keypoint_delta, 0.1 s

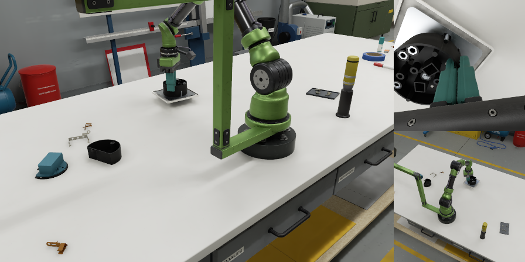R -103 439 1263, 0 100 0, -26 0 -96, 5. Camera 1269, -1 44 90, 100 2 0

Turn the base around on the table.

R491499502503500494494500510
